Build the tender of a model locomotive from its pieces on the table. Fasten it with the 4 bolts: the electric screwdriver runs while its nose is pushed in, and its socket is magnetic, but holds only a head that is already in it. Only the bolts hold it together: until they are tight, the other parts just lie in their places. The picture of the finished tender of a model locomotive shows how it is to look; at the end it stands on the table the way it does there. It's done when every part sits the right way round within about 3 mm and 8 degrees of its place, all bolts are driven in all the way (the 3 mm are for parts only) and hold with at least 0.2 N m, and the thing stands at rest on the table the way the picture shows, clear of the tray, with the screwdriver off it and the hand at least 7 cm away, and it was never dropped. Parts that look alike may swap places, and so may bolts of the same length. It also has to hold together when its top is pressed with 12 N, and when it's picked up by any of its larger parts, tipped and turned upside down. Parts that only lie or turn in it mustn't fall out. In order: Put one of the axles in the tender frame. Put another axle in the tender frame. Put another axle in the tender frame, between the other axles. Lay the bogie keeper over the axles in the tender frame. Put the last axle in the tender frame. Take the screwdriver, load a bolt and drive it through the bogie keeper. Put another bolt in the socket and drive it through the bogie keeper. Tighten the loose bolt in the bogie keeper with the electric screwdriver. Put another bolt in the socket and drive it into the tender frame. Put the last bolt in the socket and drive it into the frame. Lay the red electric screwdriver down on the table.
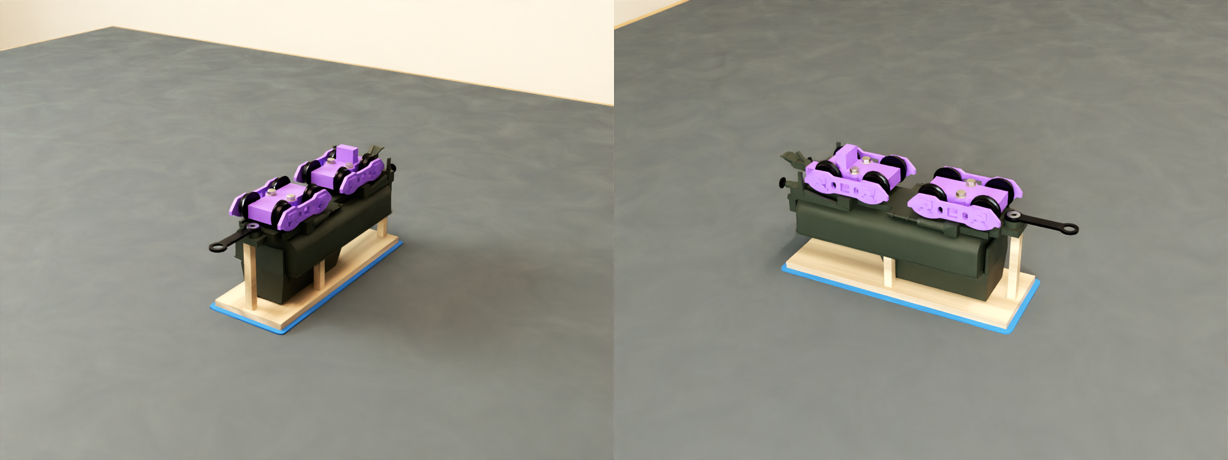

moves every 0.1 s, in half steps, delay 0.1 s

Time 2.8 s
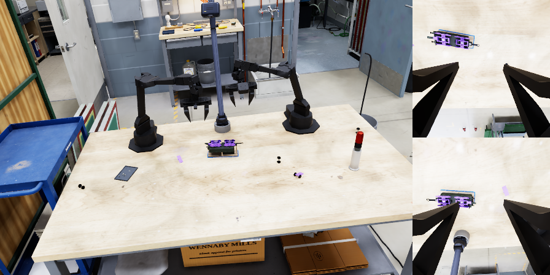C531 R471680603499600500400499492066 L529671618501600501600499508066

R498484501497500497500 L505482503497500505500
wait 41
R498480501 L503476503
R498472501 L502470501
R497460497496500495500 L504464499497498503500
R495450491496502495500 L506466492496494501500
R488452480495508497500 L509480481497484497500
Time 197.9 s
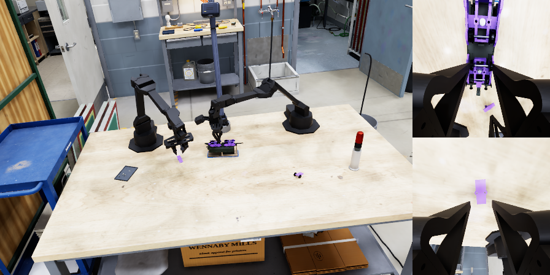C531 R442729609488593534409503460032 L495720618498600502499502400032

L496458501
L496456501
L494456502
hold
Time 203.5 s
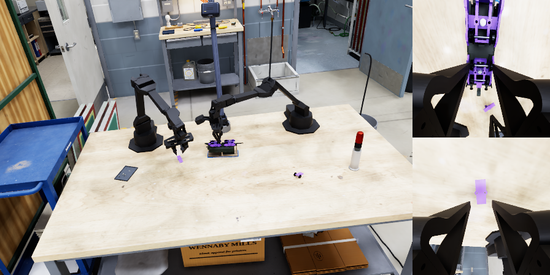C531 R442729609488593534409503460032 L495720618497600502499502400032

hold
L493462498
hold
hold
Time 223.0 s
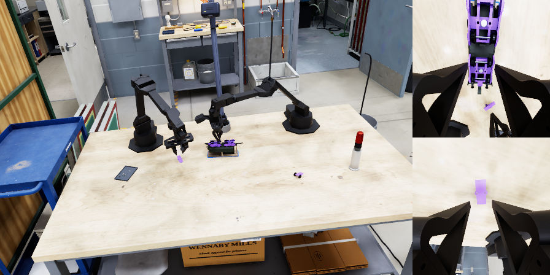C531 R442730609488593534409503460032 L495719619498600502499502400040

hold
L498482499
hold
hold
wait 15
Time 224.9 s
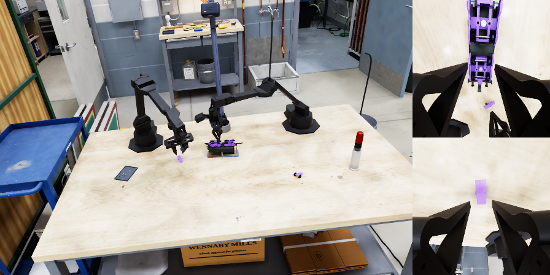C531 R442730609488593534409503460032 L495718619498600502499502400040

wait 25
R502498499
R500506506500502500500
R497516511
R496524516501502502500
R497528518501502502500
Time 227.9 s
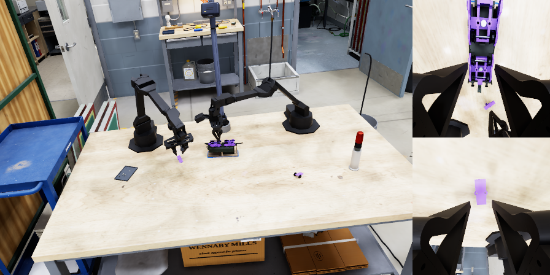C531 R441731610488593535408503460032 L495718619498600502498502400040

R497530518
R496530516
R497526511
R498520509
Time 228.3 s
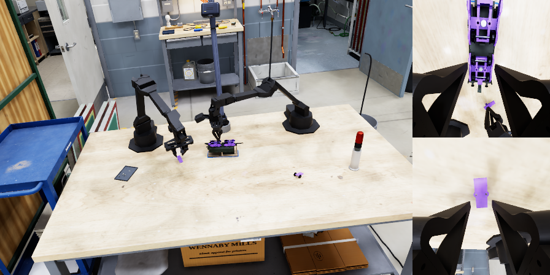C531 R440735612487593535408502461032 L495718619498600502499502400040

hold
hold
R501502502
hold
hold
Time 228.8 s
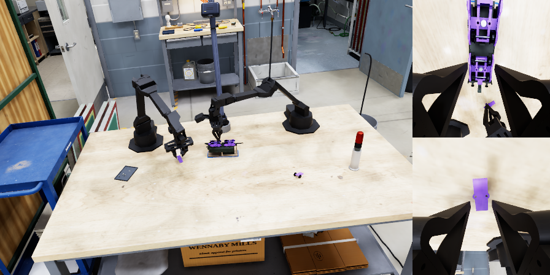C531 R440737613487593535408502461032 L495718619498600502499502400040

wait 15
R501504502
R499506502
R499508502
R499508504
R499508504
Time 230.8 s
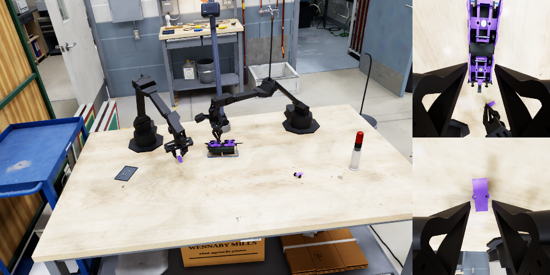C531 R440738613487593535408502461032 L495718619498600502499502400040

R499508504
hold
hold
hold
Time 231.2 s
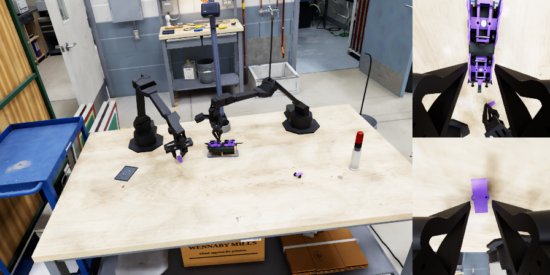C531 R439739613487593535408502461032 L495718619498600502499502400040

hold
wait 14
R502500499499498498496
hold
R502500499499500498496
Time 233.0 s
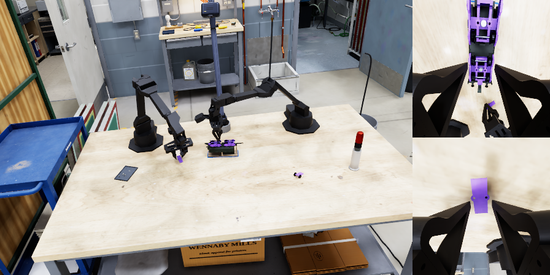C531 R439739613487593535408502461030 L495718619498600502499502400040

R502500499500500500496
R502500499500500500496
R502498499500500500496
R502498499500500500496
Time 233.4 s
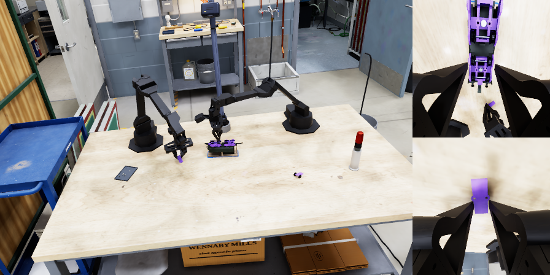C531 R439739613487593535408502461022 L495718619498600502499502400040

R502498499500500500496
hold
R502498499500500500496
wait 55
R503492497499500498500 L495472497
R506480492497500497500 L495454497496496509500
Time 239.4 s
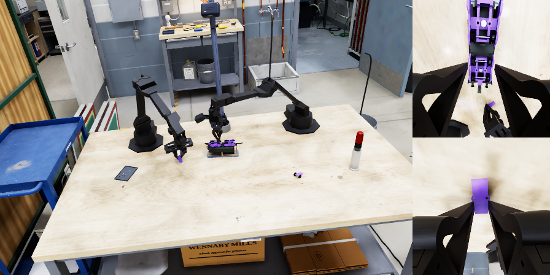C531 R439740613487593535408502461018 L495718619498600502499502400040

R507464490496502495500 L492436494496490516505
R512448490496502493500 L488422489494478524500
R522434498499506490500 L482400480492464538500
R534426511508512483500 L477378471492448552500
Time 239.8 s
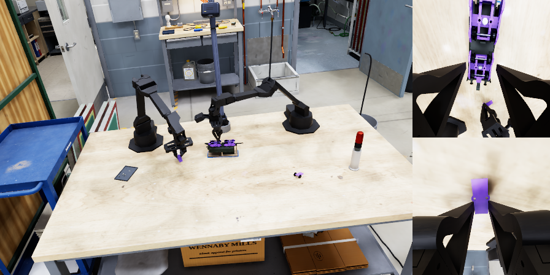C531 R440736614488592537408503461018 L494716618493600501508502400045

R550426530523520477500 L475362463493434564504
R567432547540530472500 L476354459498422573500
R587434557555538466500 L483348455504416580504
R603432556565542459500 L491344455509414585500
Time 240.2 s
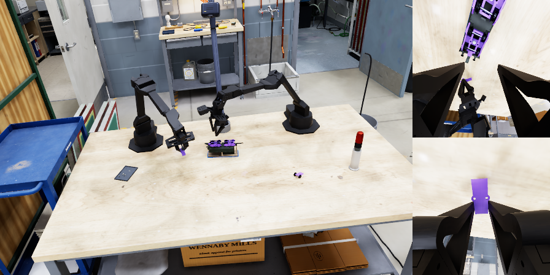C531 R446729620500586551405516473018 L490705613468595494539507408052

R612428545572546455500 L502342456514414585503
R614418528573546450500 L513338457518416586500
R610404506570546447500 L523340458520422586504
R604390485567546444500 L532346460521430583500
